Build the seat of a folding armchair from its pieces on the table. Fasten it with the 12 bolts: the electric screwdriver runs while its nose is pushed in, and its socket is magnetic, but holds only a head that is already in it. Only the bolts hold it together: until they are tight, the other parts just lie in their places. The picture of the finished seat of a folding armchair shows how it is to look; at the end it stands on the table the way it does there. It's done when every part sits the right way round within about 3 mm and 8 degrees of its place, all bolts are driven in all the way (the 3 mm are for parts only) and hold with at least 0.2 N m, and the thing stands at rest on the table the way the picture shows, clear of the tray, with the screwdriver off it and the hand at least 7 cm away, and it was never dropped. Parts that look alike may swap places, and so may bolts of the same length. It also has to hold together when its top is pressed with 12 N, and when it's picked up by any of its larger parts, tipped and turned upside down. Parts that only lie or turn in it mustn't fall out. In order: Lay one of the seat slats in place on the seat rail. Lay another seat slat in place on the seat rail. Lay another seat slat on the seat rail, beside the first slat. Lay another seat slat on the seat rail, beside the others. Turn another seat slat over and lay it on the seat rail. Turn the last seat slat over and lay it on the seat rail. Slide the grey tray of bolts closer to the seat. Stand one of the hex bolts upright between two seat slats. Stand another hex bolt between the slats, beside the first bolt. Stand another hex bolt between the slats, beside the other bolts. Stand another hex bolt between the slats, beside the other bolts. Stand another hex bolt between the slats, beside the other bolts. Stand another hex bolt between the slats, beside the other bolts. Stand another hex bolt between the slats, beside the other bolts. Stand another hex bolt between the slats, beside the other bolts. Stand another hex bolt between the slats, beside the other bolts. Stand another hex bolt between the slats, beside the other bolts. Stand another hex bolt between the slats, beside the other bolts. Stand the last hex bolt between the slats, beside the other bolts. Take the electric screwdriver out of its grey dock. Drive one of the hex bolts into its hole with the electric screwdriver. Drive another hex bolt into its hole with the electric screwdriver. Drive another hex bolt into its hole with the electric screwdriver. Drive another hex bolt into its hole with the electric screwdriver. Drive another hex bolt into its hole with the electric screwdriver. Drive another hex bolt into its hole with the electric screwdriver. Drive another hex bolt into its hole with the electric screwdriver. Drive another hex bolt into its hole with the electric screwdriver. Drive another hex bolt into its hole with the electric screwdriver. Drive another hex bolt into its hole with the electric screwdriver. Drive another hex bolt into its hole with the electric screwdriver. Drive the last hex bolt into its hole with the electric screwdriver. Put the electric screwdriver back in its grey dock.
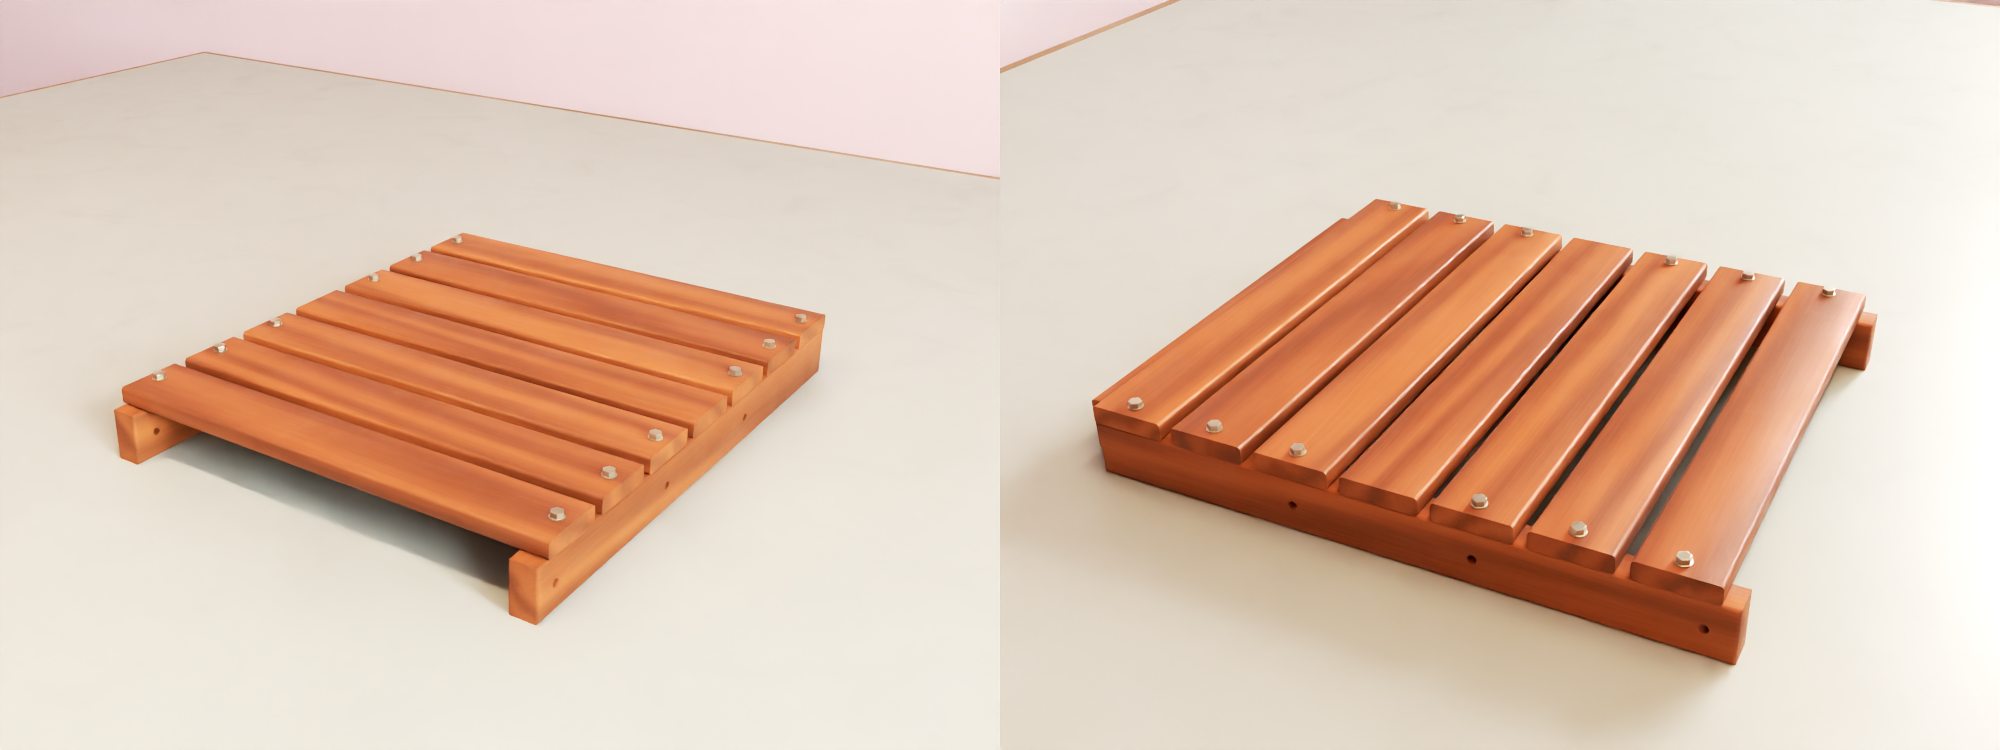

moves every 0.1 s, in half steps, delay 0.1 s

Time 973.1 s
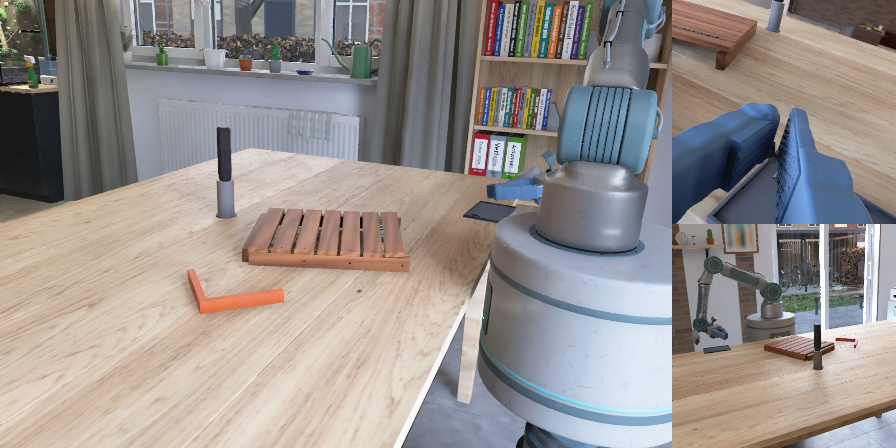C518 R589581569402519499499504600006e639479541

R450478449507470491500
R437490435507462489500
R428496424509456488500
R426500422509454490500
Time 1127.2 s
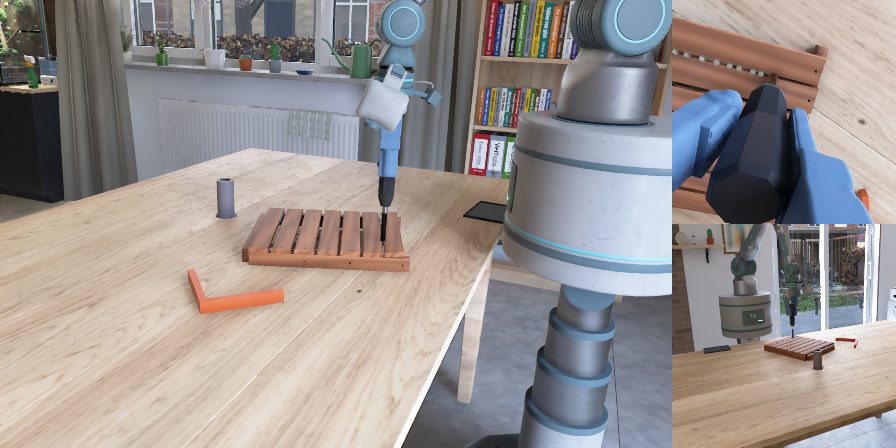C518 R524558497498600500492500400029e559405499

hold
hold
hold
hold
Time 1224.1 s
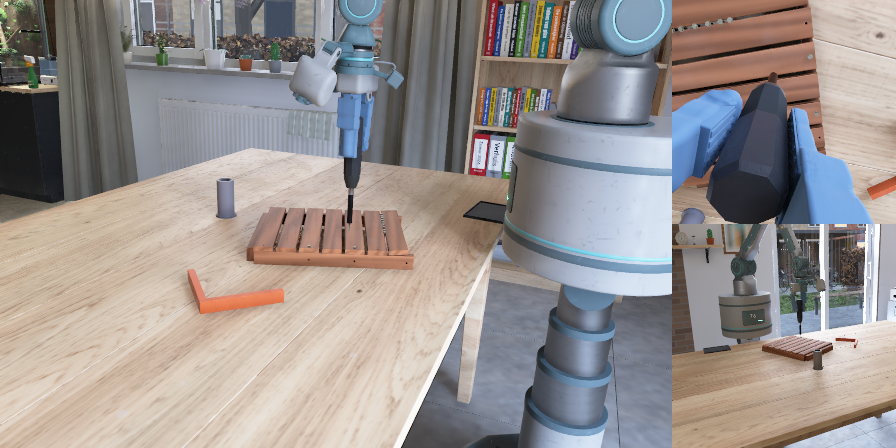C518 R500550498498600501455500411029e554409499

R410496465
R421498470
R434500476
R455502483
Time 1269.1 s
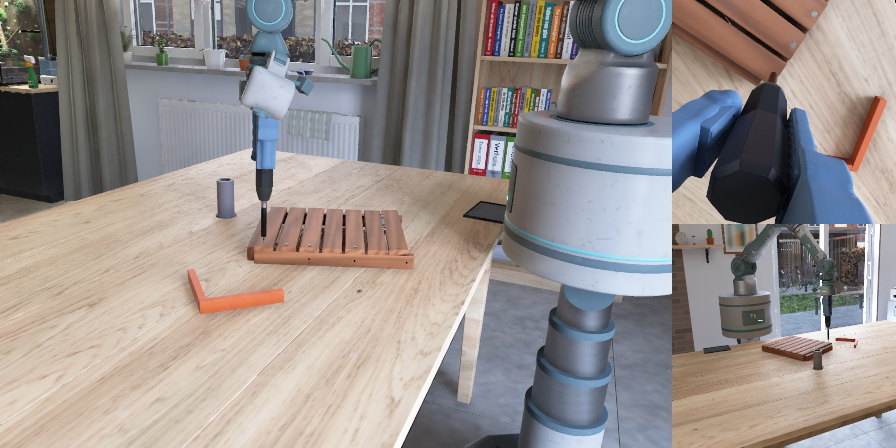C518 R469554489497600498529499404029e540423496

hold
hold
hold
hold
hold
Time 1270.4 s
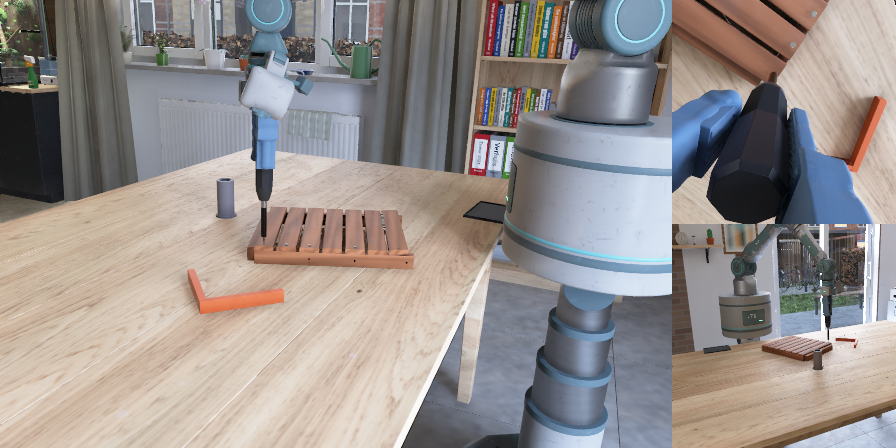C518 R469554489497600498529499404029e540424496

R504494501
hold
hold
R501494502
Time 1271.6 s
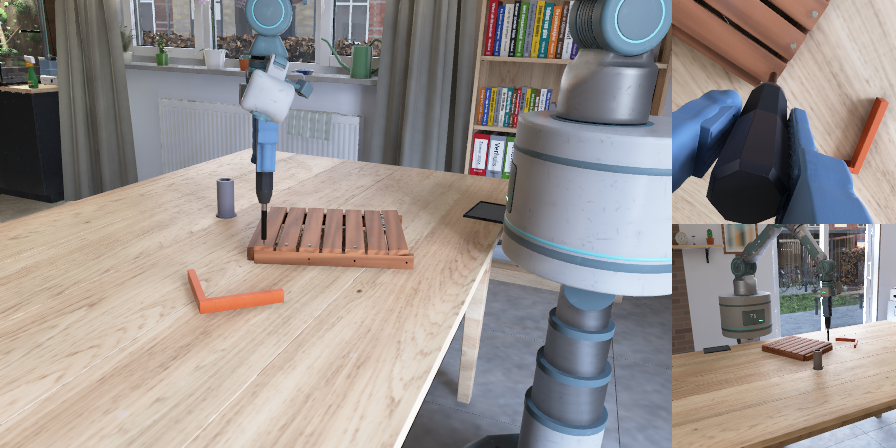C518 R469556489497600498529499404029e539425496

R504504501
R504494501
hold
R502496501
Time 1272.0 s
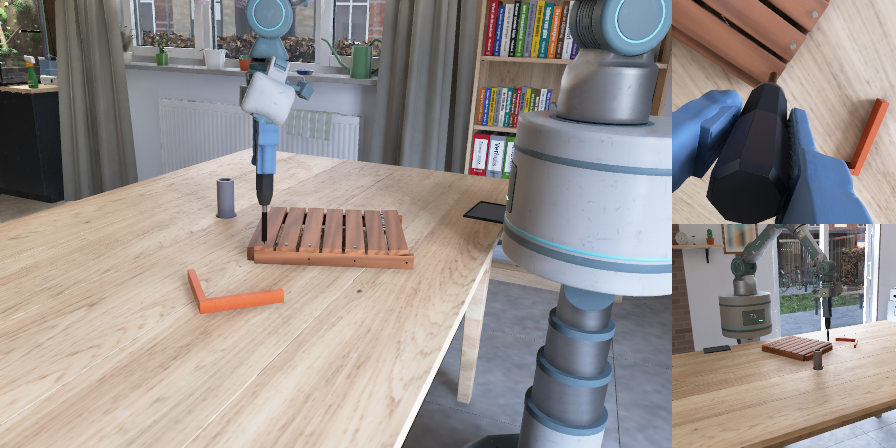C518 R470557489497600498529499404029e539425496

hold
hold
hold
hold
hold
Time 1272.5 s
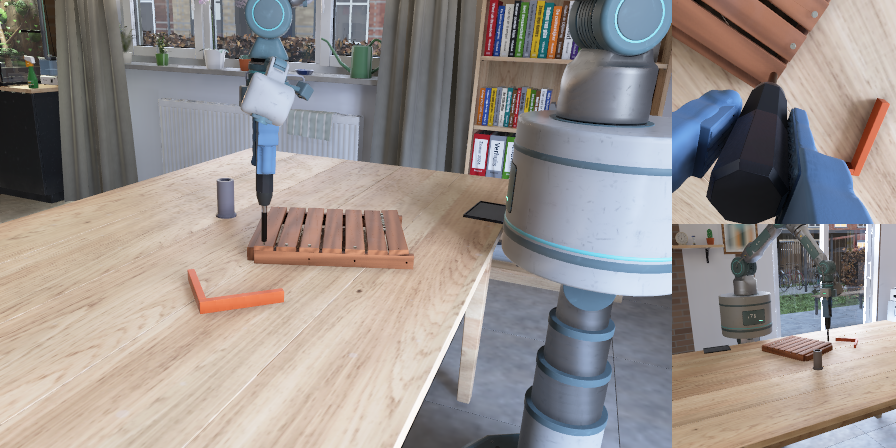C518 R469557489497600498529499404029e539425496

hold
hold
R501500502
R501504502
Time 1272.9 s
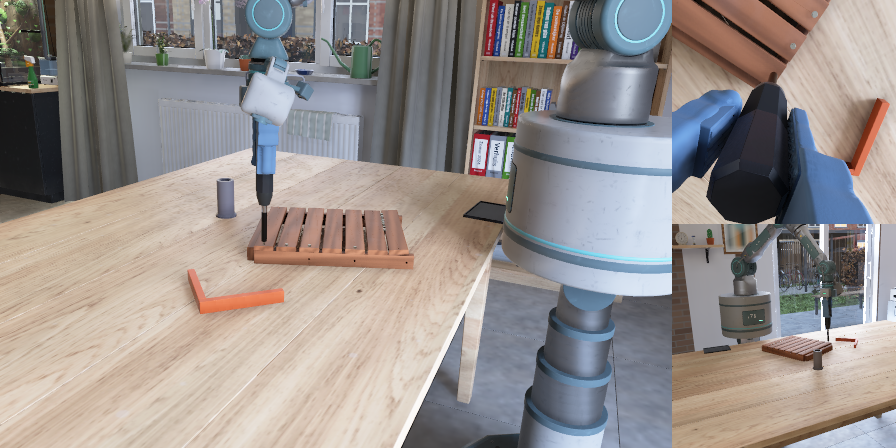C518 R469557489497600498529499404029e539425496

R504510501
hold
R502506501
R501506502
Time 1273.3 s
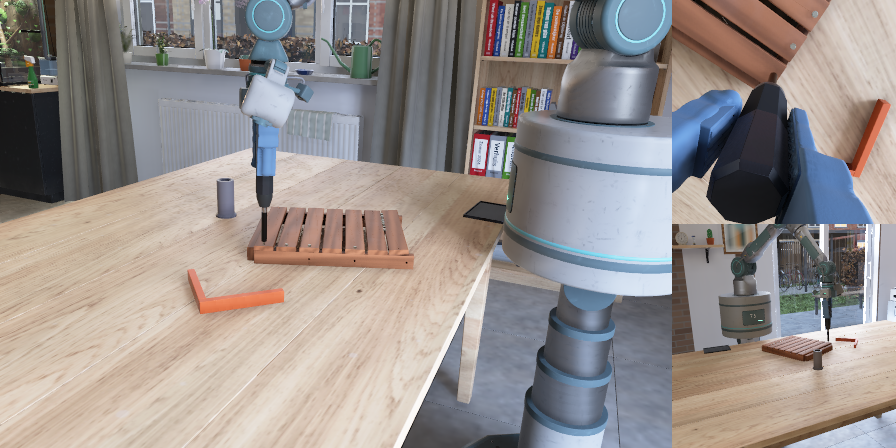C518 R469557489497600498529499404029e538425496

R503508503
R504508501
R504508501
hold
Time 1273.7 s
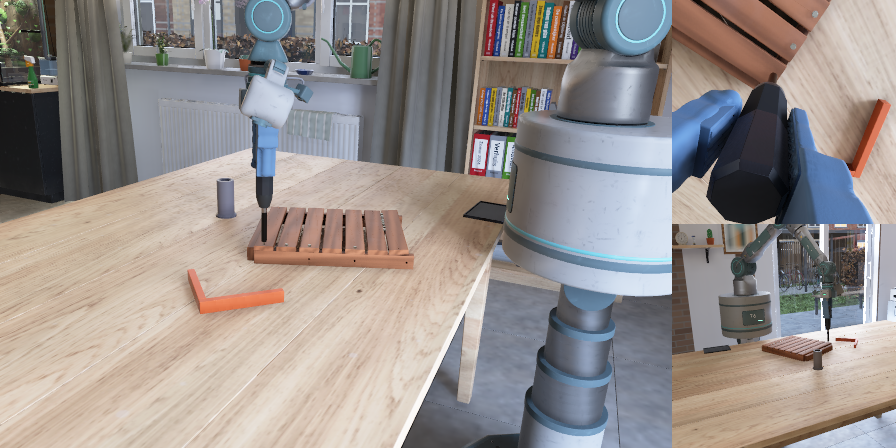C518 R469558489497600498528499404029e538426496

hold
R504508501
R504510501
hold
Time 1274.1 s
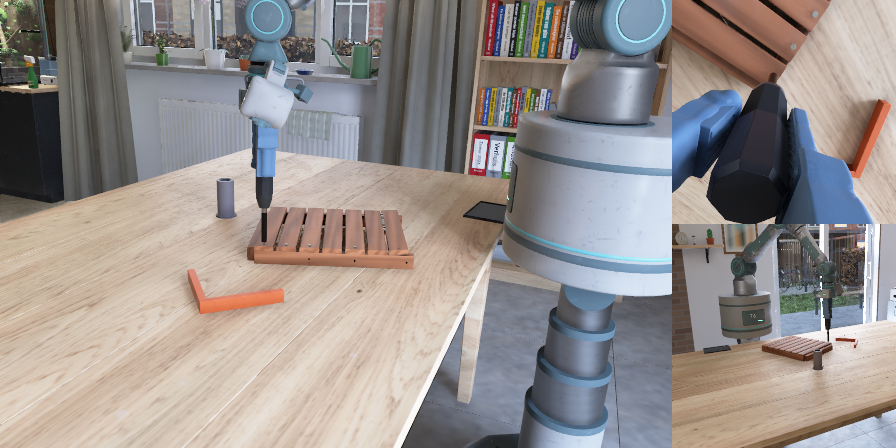C518 R469558489497600498529499404029e538426496

hold
hold
hold
hold
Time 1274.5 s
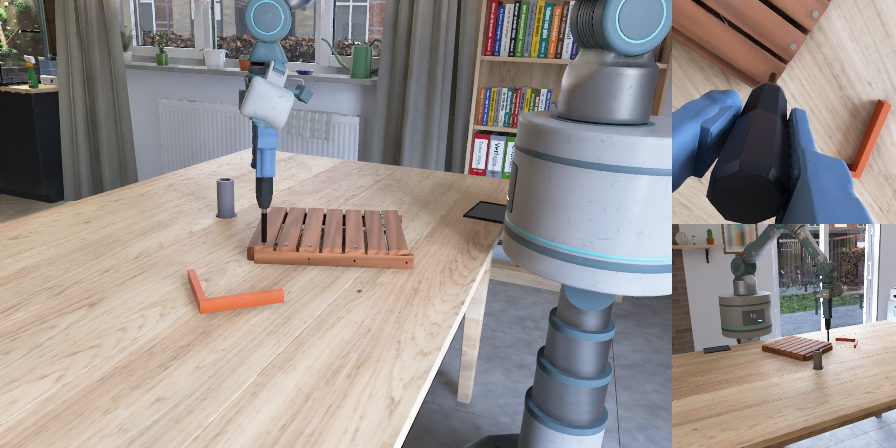C518 R469558489497600498528499404029e538426496

hold
hold
hold
R503510503
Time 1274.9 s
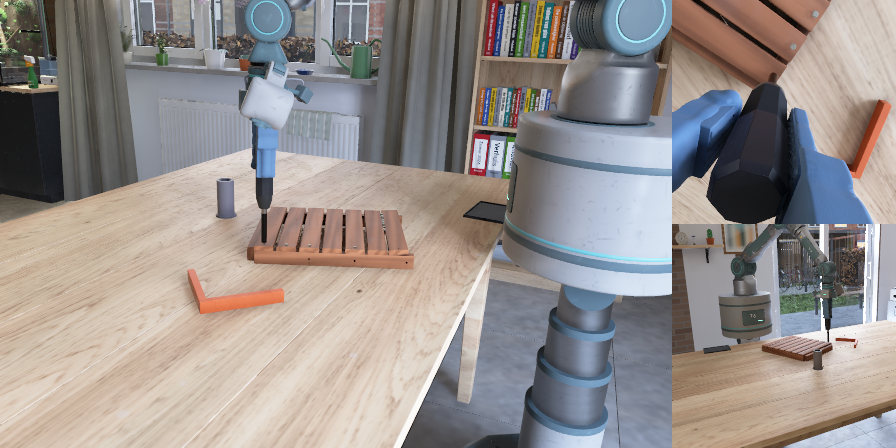C518 R469558489497600498529499404029e538426496

hold
hold
R504508501
hold
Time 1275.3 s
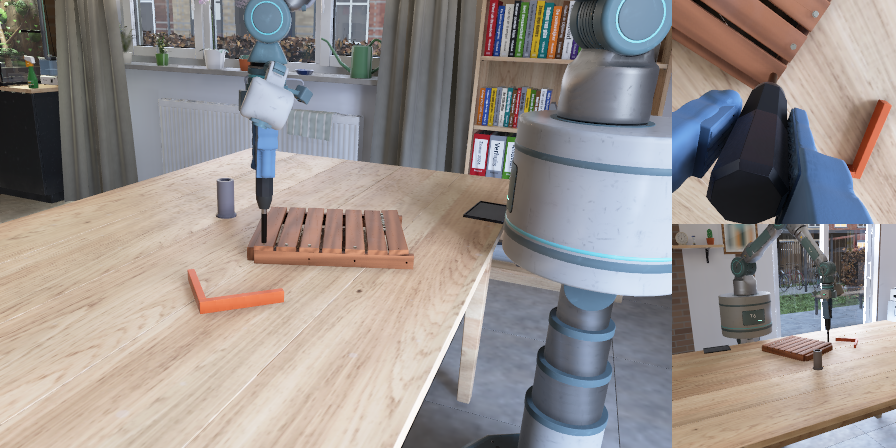C518 R469558489497600498529499404029e538426496

R504508501
R504510501
hold
hold
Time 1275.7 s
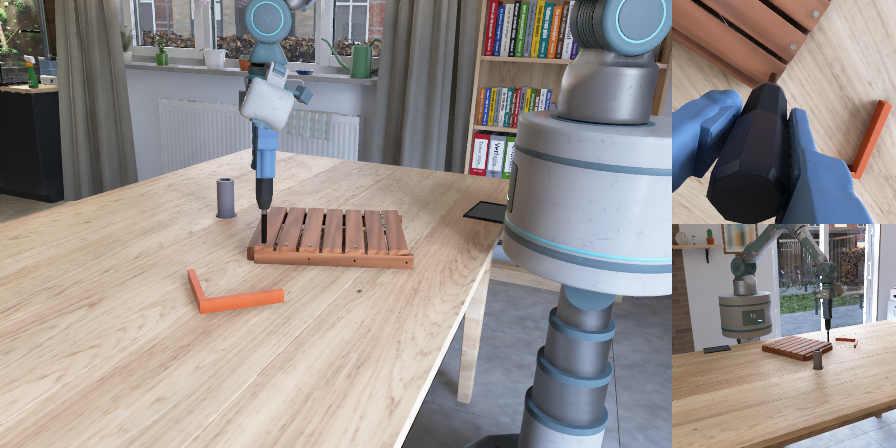C518 R469558489497600498529499404029e537426495

hold
hold
hold
hold
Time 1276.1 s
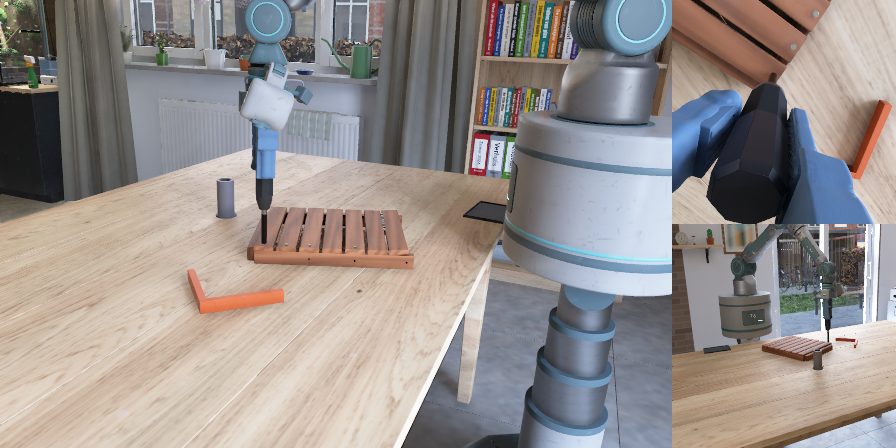C518 R469559489497600498529499404029e537426495

R503510503
hold
hold
hold
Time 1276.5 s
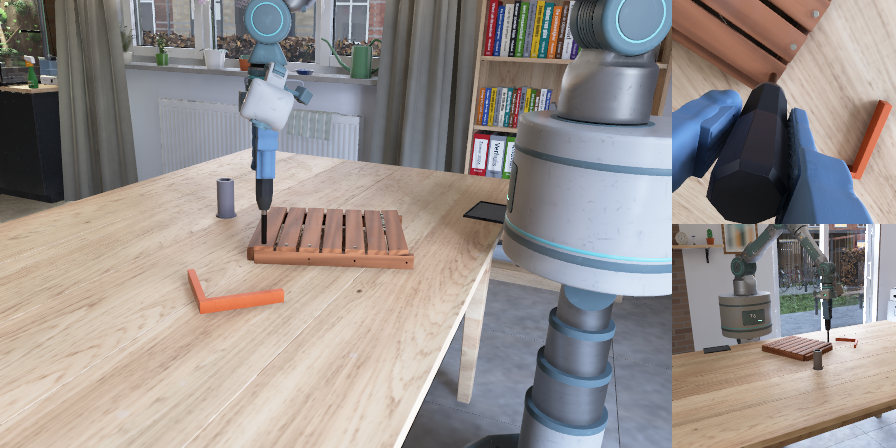C518 R469559489497600498529499404029e537426496

hold
hold
hold
hold
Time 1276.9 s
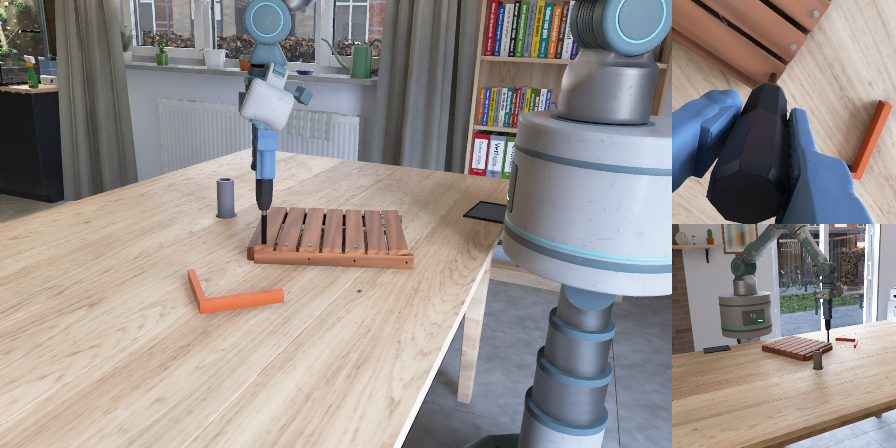C518 R469559489497600498529499404029e537427496

R504510501
hold
hold
hold
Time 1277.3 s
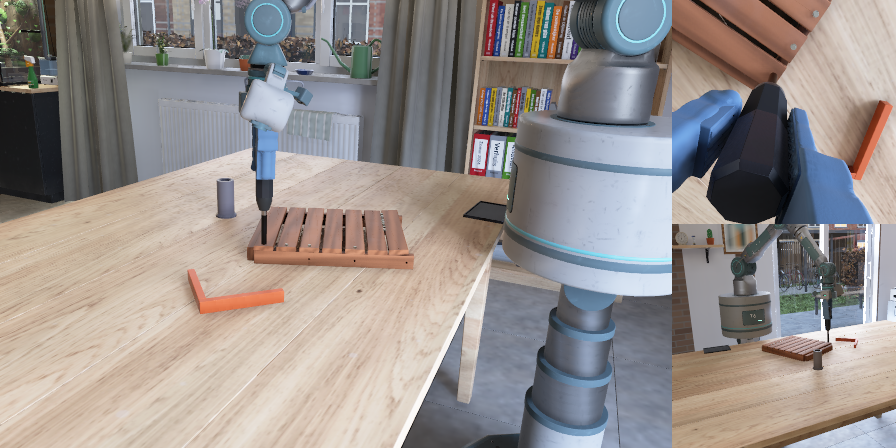C518 R469559489497600498529499404029e537427496

hold
hold
hold
hold
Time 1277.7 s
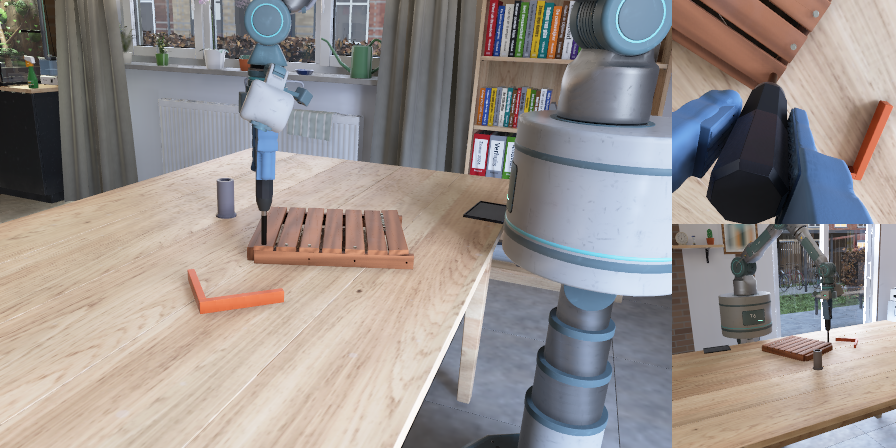C518 R469559489497600498529499404029e537427496

hold
R503510503
hold
hold
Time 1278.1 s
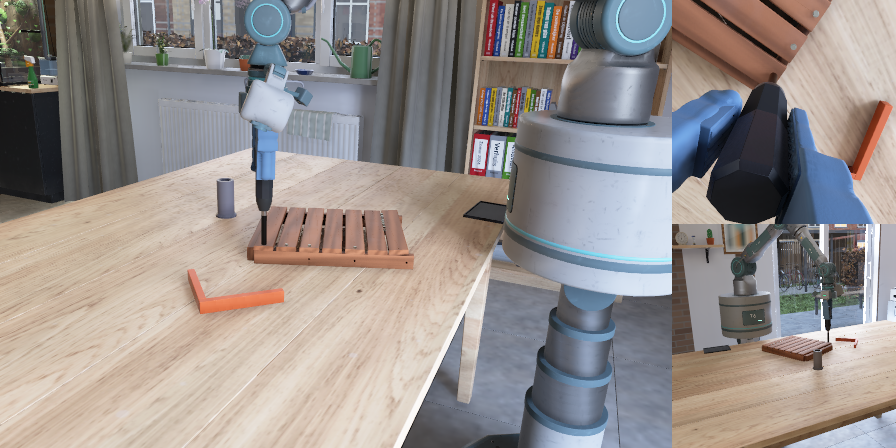C518 R469559489497600498529499404029e537427496

hold
hold
hold
hold
hold
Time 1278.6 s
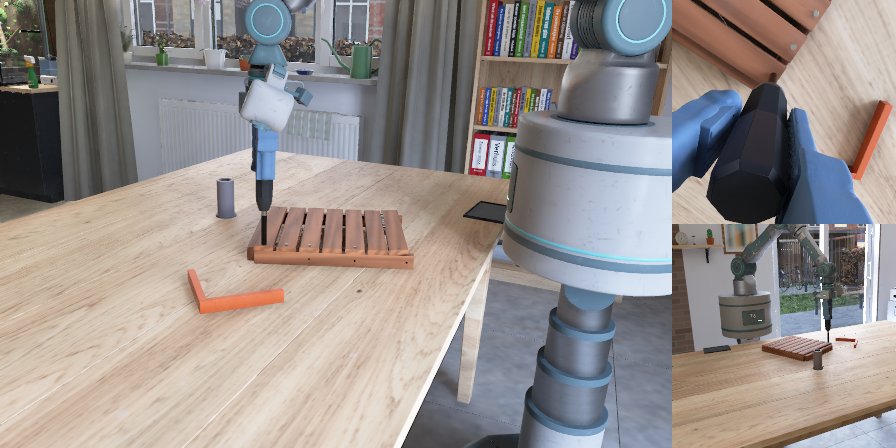C518 R469559489497600498529499404029e537427496

R504506501
R504502501
R513498504498500506500
R526496509494500515500
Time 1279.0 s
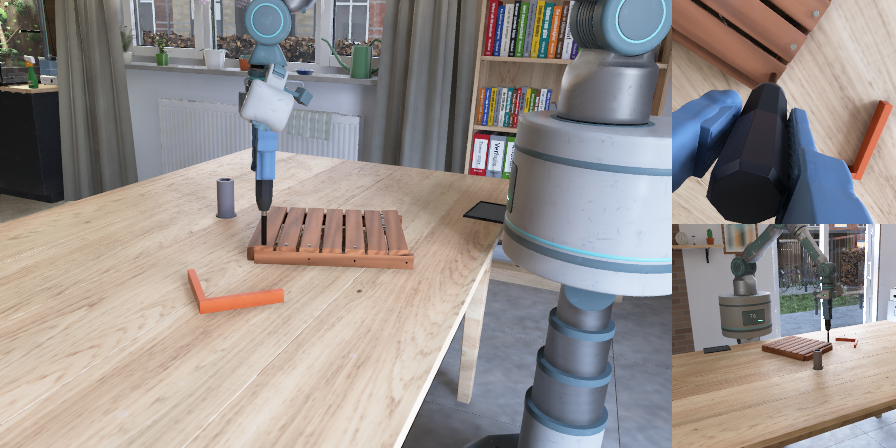C518 R469559489497600498529499404029e538425496

R536496514490500522500
R538500514489500524500
R532504513495502519500
R524502511499502510500
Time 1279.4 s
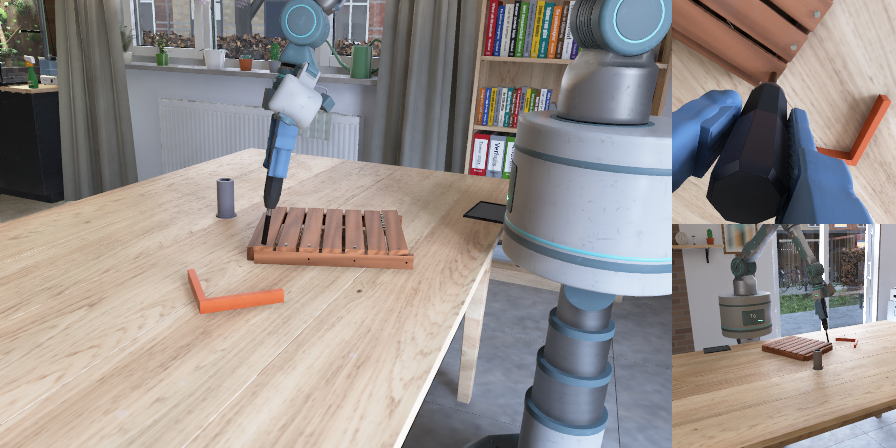C518 R476559492477597489529496404029e545417500

R521502508500500506500
R520502510498500506500
R520502510498500506500
R518502509498500506500
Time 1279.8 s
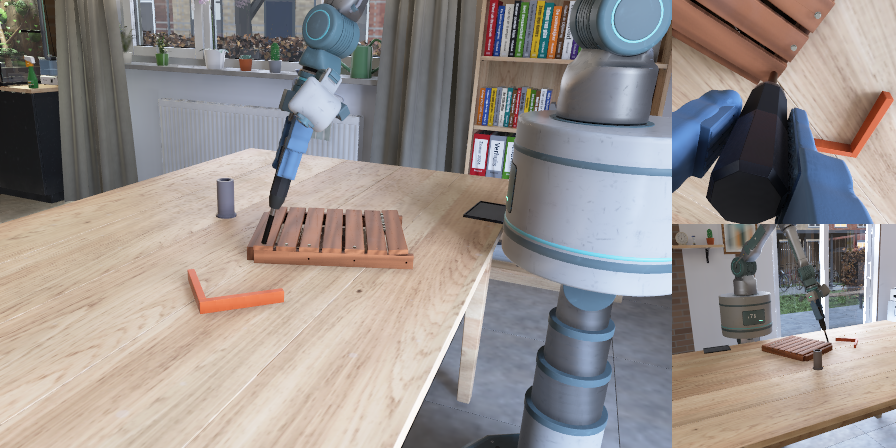C518 R478559493470595487529496404029e546416502

R520502510500502506500
R520504510500502508500
R523506508500500506500
R521506508500500506500
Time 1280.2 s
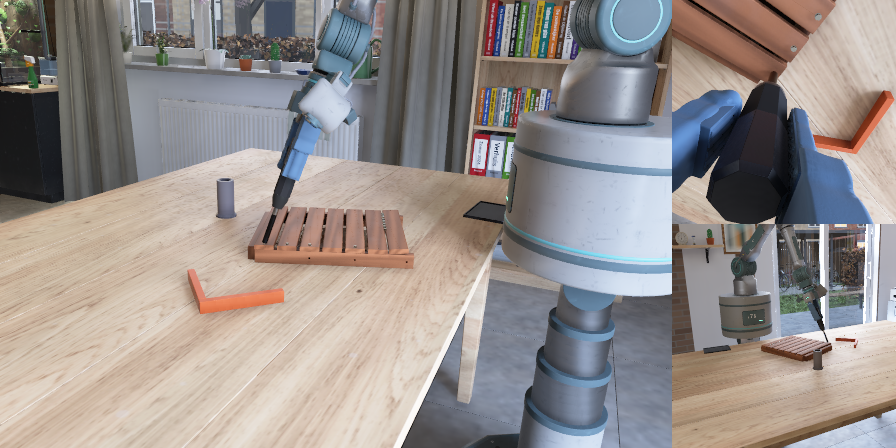C518 R480560494464592485529496404029e547415504

R519506505498502506500
R515506504498502508500
R516508502496500507500
R520508503495498511500
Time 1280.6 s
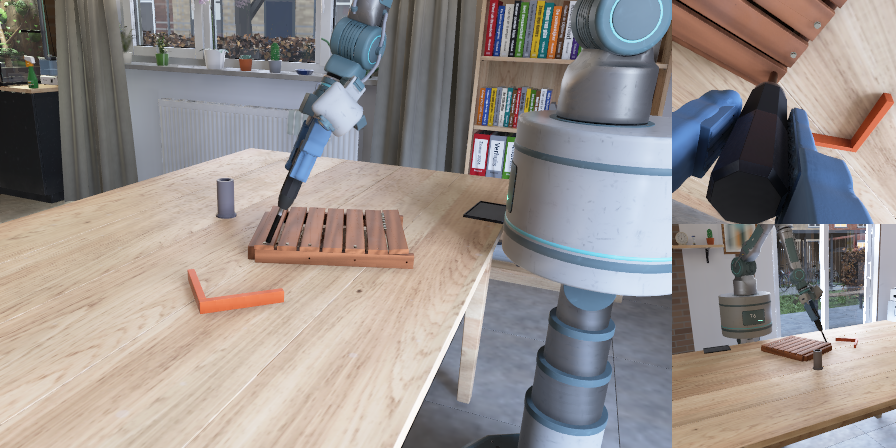C518 R483561496459590484529496404029e547415505

R517504505495500509500
R510496503499500504500
R504486501500500500500
R501478502
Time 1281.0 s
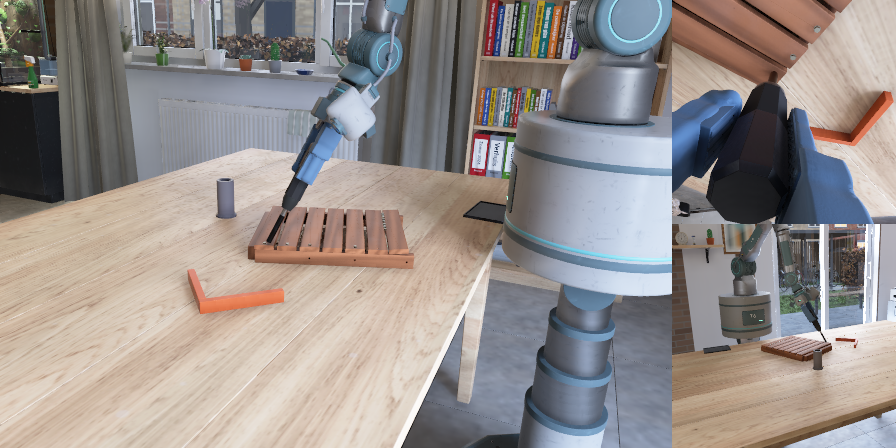C518 R485561496454587482529495404029e547415506

R503478505
hold
hold
hold
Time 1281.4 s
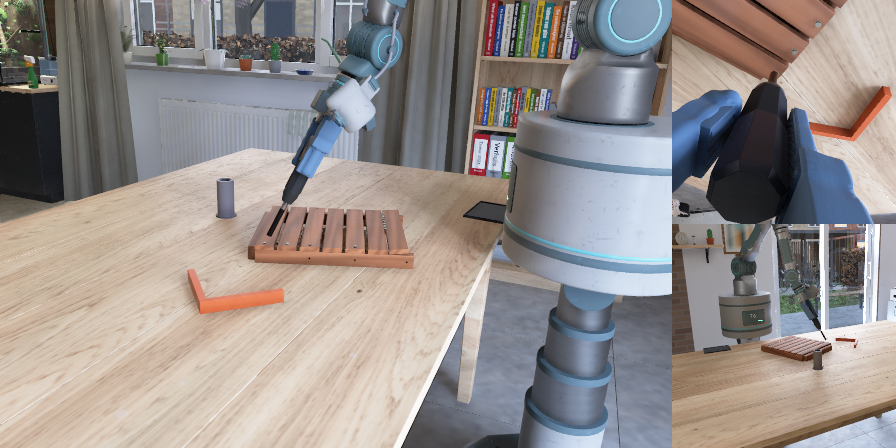C518 R485558497454587482529495404029e549413506

hold
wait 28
R499492502499500502500
R496488505496502505500
R488482513491506510500
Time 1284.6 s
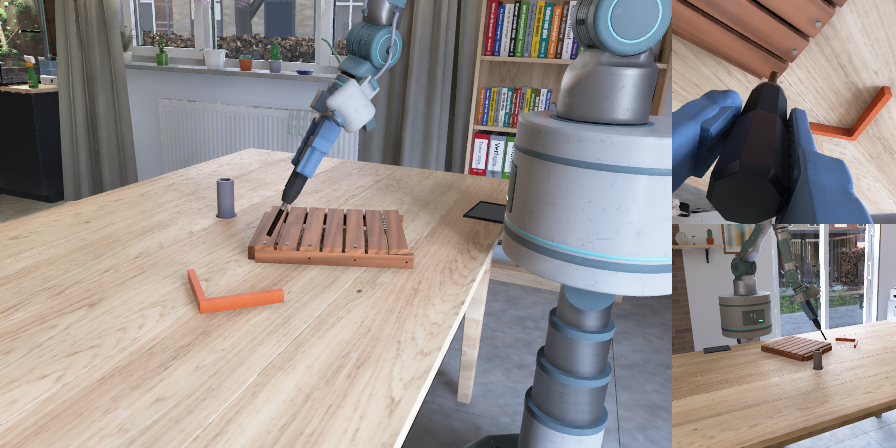C518 R485558497453586481529495404029e549413507

R479474523484508514500
R468468535476512518500
R457462544468516525500
R448454552460518531500
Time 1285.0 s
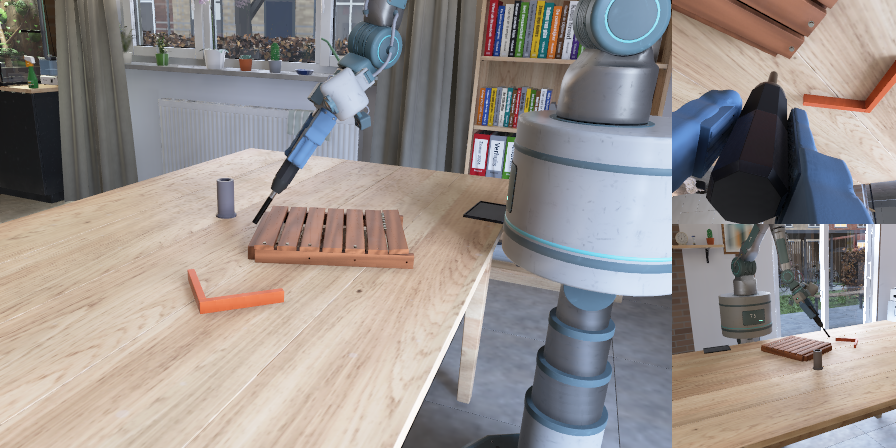C518 R479553503442577474523484404029e549415516

R441450556456518533500
R437448562452516532500
R436448565450514532500
R436448565450512532500
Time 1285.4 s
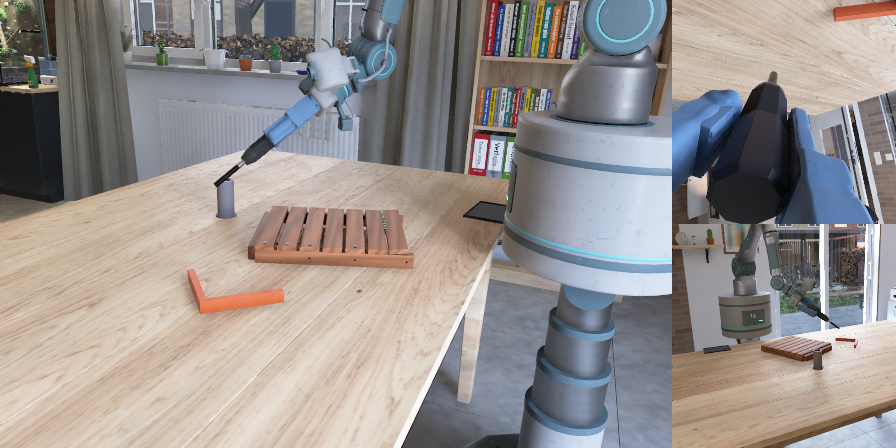C518 R465543515423549461517457412029e545423531

R439450562450510532500
R444450559448506531500
R451450559450504530500
R457454550458502524500
